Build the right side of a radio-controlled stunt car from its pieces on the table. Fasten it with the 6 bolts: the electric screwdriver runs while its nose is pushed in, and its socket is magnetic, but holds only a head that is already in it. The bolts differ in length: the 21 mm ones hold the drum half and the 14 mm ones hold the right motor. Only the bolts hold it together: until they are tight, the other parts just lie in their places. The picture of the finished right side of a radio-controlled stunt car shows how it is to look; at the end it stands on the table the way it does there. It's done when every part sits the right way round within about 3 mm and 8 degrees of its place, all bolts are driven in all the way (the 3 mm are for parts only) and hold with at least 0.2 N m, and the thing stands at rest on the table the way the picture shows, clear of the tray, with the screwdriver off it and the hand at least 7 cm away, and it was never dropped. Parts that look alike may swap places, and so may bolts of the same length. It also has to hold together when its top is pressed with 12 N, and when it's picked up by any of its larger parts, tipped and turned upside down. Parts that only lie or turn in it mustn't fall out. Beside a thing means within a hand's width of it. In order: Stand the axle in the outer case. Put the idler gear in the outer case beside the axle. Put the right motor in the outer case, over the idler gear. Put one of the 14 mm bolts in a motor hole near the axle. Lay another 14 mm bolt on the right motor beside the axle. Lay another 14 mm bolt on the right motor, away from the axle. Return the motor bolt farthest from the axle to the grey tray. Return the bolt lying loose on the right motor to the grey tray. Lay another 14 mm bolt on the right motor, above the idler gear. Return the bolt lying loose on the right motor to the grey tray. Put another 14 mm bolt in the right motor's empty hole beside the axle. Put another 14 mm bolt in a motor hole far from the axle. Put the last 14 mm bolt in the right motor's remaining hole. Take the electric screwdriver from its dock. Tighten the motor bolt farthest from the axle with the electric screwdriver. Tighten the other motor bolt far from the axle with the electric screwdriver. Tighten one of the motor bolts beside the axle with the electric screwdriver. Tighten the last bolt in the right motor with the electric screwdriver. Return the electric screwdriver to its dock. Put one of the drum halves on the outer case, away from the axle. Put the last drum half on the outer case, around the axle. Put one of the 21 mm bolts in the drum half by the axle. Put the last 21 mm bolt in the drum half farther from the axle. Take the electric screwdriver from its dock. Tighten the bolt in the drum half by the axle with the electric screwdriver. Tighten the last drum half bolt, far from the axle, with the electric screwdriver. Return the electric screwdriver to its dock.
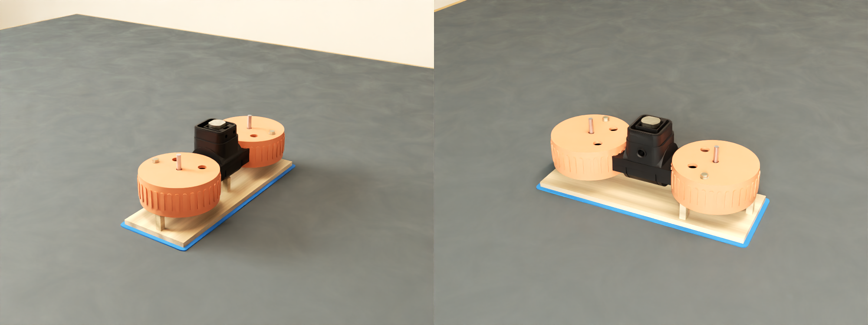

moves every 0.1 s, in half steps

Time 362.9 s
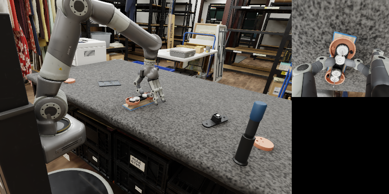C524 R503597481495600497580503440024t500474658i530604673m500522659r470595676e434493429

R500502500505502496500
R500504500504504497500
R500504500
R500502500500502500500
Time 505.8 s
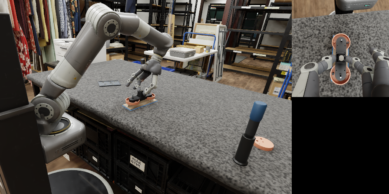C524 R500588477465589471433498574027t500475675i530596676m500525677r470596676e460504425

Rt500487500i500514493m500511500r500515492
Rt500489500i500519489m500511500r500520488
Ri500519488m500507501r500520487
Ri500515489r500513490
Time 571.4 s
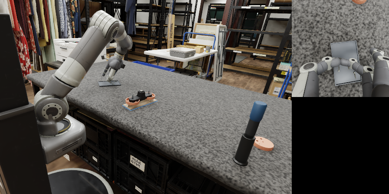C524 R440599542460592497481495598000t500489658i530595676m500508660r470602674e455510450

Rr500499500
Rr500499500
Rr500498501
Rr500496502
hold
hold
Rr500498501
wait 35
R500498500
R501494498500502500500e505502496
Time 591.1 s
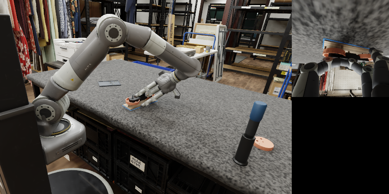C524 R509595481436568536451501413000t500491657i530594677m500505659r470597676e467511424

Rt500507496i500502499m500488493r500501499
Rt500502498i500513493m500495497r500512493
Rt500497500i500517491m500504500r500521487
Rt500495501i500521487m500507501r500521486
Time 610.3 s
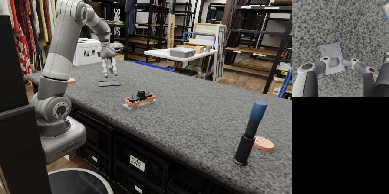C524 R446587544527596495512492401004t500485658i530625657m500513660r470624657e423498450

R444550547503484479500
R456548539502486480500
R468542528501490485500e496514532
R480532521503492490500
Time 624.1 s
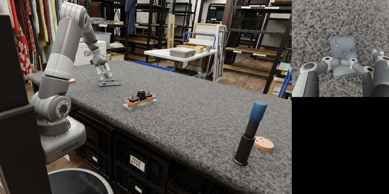C524 R437597552538592499519491402000t500489658i530594676m500508660r470595676e421502460

R520482472499512513500
R523480467500514516500
R525478463501516519500
R528480461501516519500
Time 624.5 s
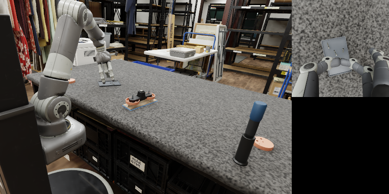C524 R442593546526596497510494401000t500489658i530594676m500508660r470595676e423499453

R527482460500518521500
R528482458502518522500
R534482455503518520500
R538482448504520518500
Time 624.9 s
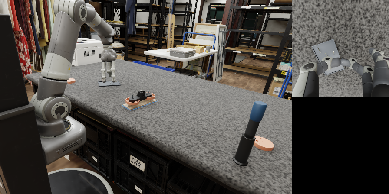C524 R448589536511599496497496400000t500489658i530594676m500508660r470595676e424496444

R539486442504522518500
R545486435503524515500
R549484431503528515500
R551486423503530515500
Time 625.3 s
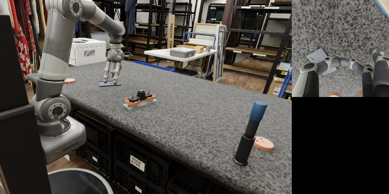C524 R457585522498600499478498402000t500489658i530594676m500508660r470595676e422493434

R555486416504532514500
R554486413504532514500
R553486415505532512500
R551490419507530513500
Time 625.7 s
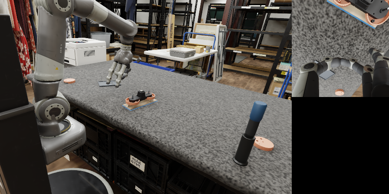C524 R469582504488599505455499411000t500489658i530594676m500508660r470595676e417491425

R547490423507528513500
R540494431507526513500
R534496441508522514500
R529500452511518513500
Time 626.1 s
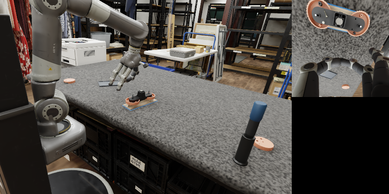C524 R478581489480597515438499421000t500489658i530594676m500508660r470595676e415490420

R527502460511514513500
R521502466511510513500
R518504471513510514500
R514506474513510514500
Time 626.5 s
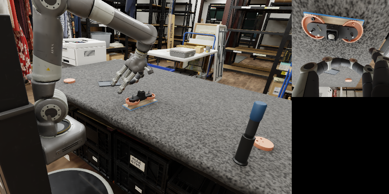C524 R483581481473593526431500428000t500489658i530594676m500508660r470595676e417490419

R517506473513508514500
R517504473513508514500
R516502475513510514500
R516504475516510513500
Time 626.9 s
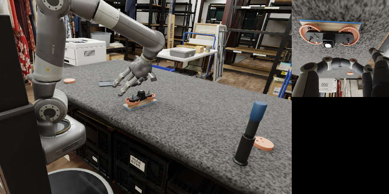C524 R486581476465586538426500433000t500489658i530594676m500508660r470595676e422491419

R518506476516508513500
R517506473516508513500
R516506475514510512500
R514506474515510510500
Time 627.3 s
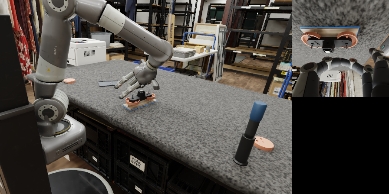C524 R490582470461577550421500438000t500489658i530594676m500508660r470595676e427492419

R513508475515508510500
R510514478513508509500
R508520482511506508500e526508489
R507524488508504507500
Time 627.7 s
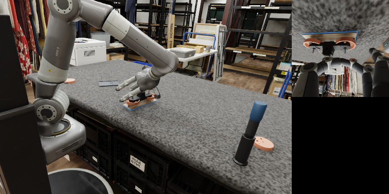C524 R492585466459569560418500443000t500489658i530594676m500508660r470595676e433493417

R508528490505504503500
R504528497504502502500
R501526498
R501520498
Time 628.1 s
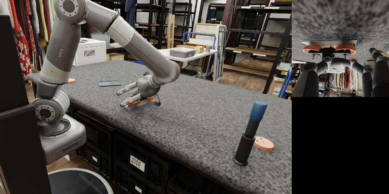C524 R493591464458566562417500444000t500489658i530594676m500508660r470595676e438495417

R500512500
hold
hold
R500500500
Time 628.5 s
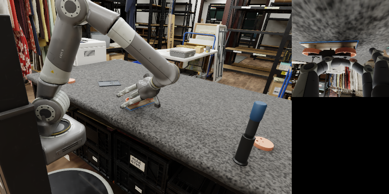C524 R494593464458566562417500444000t500489658i530594676m500508660r470595676e439495417

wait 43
R499502502
R498504504
R495506504498500499500
R495504504
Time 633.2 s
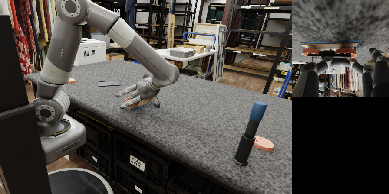C524 R493594465458567562417500444000t500489658i530594676m500508660r470595676e438495417

R498502504
hold
hold
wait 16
R497500501
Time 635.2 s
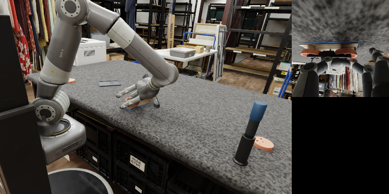C524 R493594465459567562417500444000t500489658i530594676m500508660r470595676e438495418

hold
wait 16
R502500501
hold
hold
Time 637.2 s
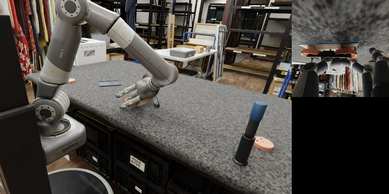C524 R493594466459567562417500444000t500489658i530594676m500508660r470595676e438495418

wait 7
R500502500
R500504500
R500504500
hold
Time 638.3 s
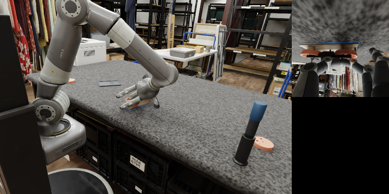C524 R493595466458567562417500444000t500489658i530594676m500508660r470595676e439495418

Rt500509494
hold
Rt500510493
Rt500509495
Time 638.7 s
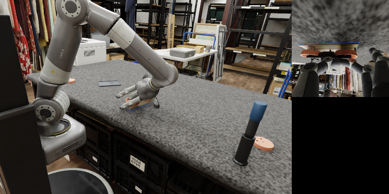C524 R493595466458567562417500444000t500490657i530594676m500506658r470595676e439495418

hold
hold
hold
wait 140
Rt500510494i500501500m500485491
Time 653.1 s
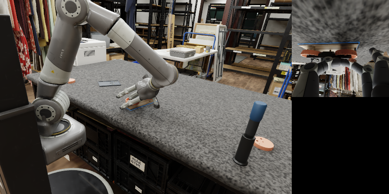C524 R493595466459567562417500444000t500491657i530594676m500506658r470595676e439495418

R500494500t500515490m500478485r500501500
R501488498498498499500t500514491i500497501m500479486r500497501
R501480498496492495500i500497501r500497501
R499474502494486494500i500499500m500478485r500498501
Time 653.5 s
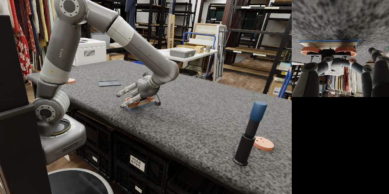C524 R493592465458569559419501441000t500491657i530593677m500506659r470593677e437495418

R498470504491478491500t500509494i500509496m500485490r500508496
R495466504489468487500t500501498i500517491m500496497r500520489
R494466506487460482500t500491501i500523487m500509501r500524486
R497470505486454476500t500495501i500517489m500506502r500521486
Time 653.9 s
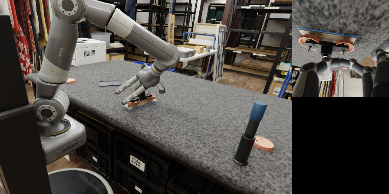C524 R492585466454579541437503422000t500487657i530614666m500510659r470614665e434494419

R494478506487448474500t500492501i500515489m500510502r500514489
R494484506488446473500i500506495
R494490506491446470500i500505496
R493492505495448468500i500505496
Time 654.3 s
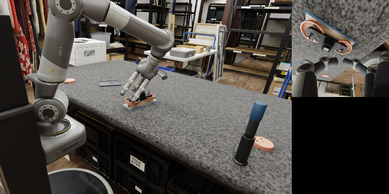C524 R491582466462591516475507403012t500481658i530622660m500517660r470624657e430493421

R492496502498448470500
R492500502501448469500t500499500
R492508502506450469500i500503497
R492510502507450470500
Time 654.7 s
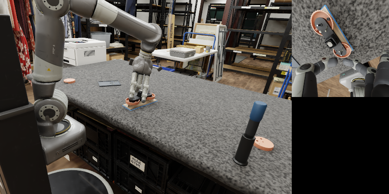C524 R489583467480598507517511402013t500481658i530623659m500517660r470624657e419491420

R495516502509456475500
R495520502510464478500
R497520501510472482500
R498518499507478488500
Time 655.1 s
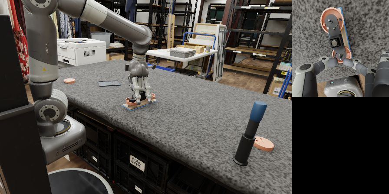C524 R489587467493599510544512411013t500481658i530622659m500517660r470624657e411490417

R499514497504488493500
R499508497502496496500
hold
hold
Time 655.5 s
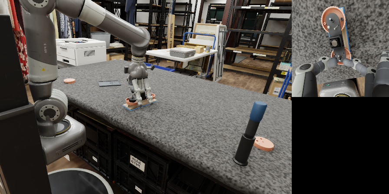C524 R489589466495599511548512413013t500481658i530622659m500517660r470624657e409490416

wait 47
Rt500499500
R500504500500498500500
R499508502m500501500
R499514502500498500500t500499500
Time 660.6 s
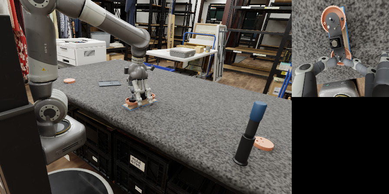C524 R488590467494599511548512413014t500480658i530622659m500518660r470624657e410490416

R497518501t500499500m500502500
R498518499500498500500t500499500
R500516500
R499514502
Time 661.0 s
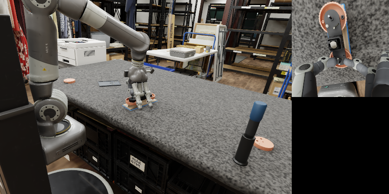C524 R488594467494599511549512414017t500479658i530622659m500519661r470624657e411490417

R499510502
R500506500
R500504500
R500504500
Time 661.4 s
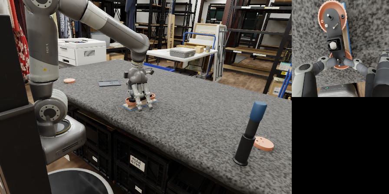C524 R488595467494599511550512414017t500479658i530622659m500519660r470624657e411490417

hold
hold
hold
hold
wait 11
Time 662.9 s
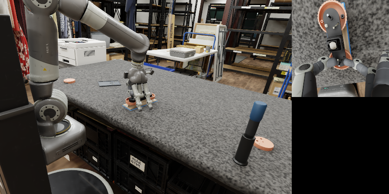C524 R488596467494599511549512414016t500479658i530622659m500519660r470624657e411490417

hold
hold
hold
Rm500500501
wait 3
Rm500501501
hold
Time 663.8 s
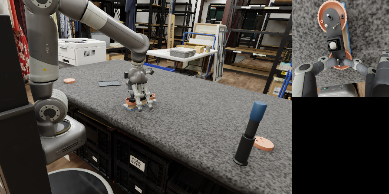C524 R488596467494599511549512414016t500479658i530622659m500519660r470624657e411490417

hold
hold
hold
Rm500501502
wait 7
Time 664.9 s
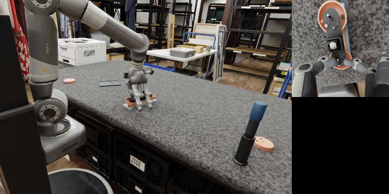C524 R488595467494599511549512414016t500479658i530622659m500519660r470624657e411490417

hold
hold
Rm500502501
hold
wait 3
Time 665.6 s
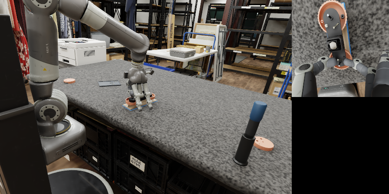C524 R488595467494599511550512414017t500479658i530622659m500519660r470624657e411490417

hold
hold
hold
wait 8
Rt500505500i500503498m500496500
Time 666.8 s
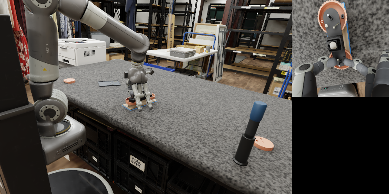C524 R488595467494599511549512414017t500479658i530622659m500519660r470624657e411490417

Rm500495500
Rm500495500
Rt500504500m500495500
Rt500500499m500498499r500500501
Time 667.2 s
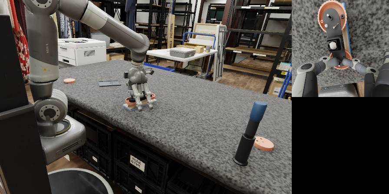C524 R488595467494599511549512414009t500483658i530624657m500516660r470624657e411490417

Rt500501498i500494505m500496497r500497503
Ri500493506r500493506
Rt500503498i500492506m500495498r500493506
Rt500503499i500492506r500492506
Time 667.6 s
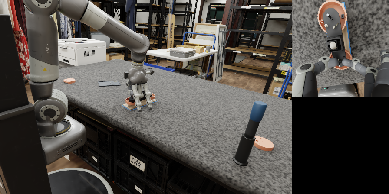C524 R488596467494599511549512414010t500482657i530617663m500515659r470618662e411490417

Ri500492506r500492506
Ri500492505r500492506
Ri500492505r500492505
Ri500492505r500493504
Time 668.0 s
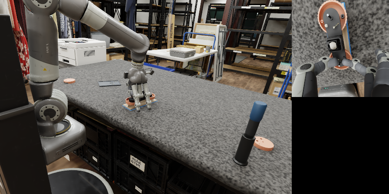C524 R488596467494599511549512414010t500482658i530607670m500515660r470608669e411490417

Rr500495503
Rr500496502
hold
hold
hold
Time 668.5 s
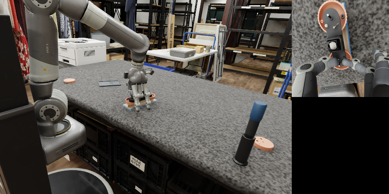C524 R488596467494599511549512414010t500482658i530603673m500515660r470603672e411490417

hold
hold
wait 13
Rm500496499
hold
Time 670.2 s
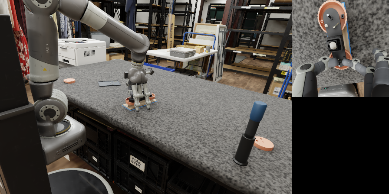C524 R488596467494599511549512414010t500482658i530603673m500515660r470603672e411490417

hold
hold
hold
hold
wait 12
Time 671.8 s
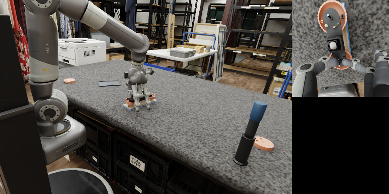C524 R488596467494599511549512414010t500482658i530603673m500515660r470603672e411490417

hold
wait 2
R500500500
R501498503502502501500
R501498503502504501500m500496498
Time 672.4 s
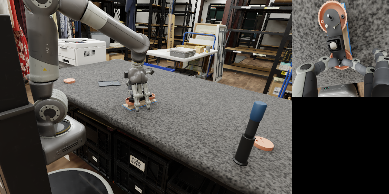C524 R488595467494599511549513414009t500482658i530603673m500515660r470603672e411490417

R503500504500506500500
R503500504500508500500
R503498504500510500500
R503498504500512500500
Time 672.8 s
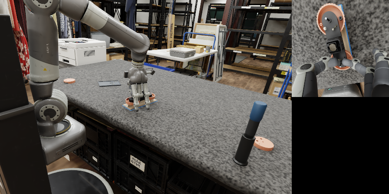C524 R489595468495599512542513410009t500482658i530603673m500515660r470603672e412490417

R503500504500512500500
R501500503500512500500
R501500503500512500500
R501500503500512500500
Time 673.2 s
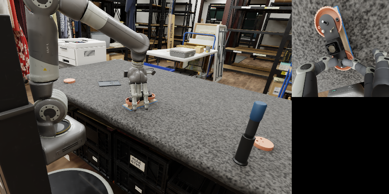C524 R489595469496599512534513407009t500482658i530603673m500515660r470603672e412490417

R501500503500512500500
R501500503500512500500
R499500502500512500500
R500500500500512500500
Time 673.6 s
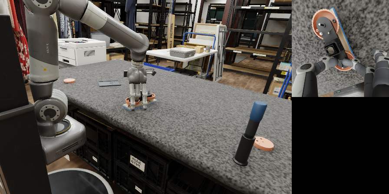C524 R489595469497599512525513404009t500482658i530603673m500515660r470603672e411490417

R500498500500512500500
R500500500500512500500
R501500503500512500500
R501500503500512500500
